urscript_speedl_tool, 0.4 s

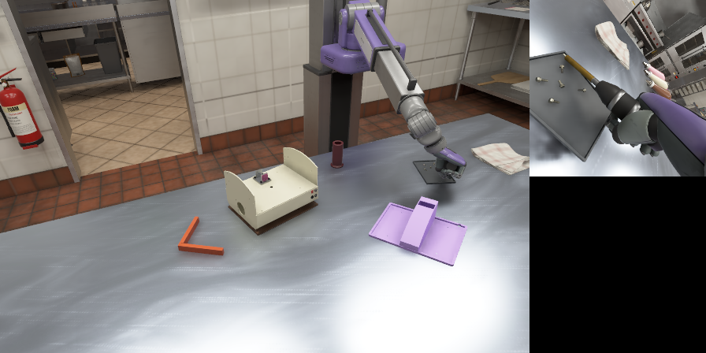R 556 695 996, -3 97 -23, 100 4 2, 0, tips 36 65 102, 19 32 77, 6 29 74, -8 26 69, -20 28 65. Base. Camera 711, -3 53 84, 100 6 0

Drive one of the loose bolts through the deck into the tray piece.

speedl(in_tool([-0.021, -0.007, -0.001, 0.00, 0.00, 0.00]), a=5)
rq_move(255)
set_thumb([0.000, 0.000, 0.000])
set_index([0.000, 0.000, 0.000])
set_middle([0.000, 0.000, 0.000])
set_ring([0.000, 0.000, 0.000])
set_little([0.003, 0.003, 0.000])
set_base([0.000, 0.000, 0.000])
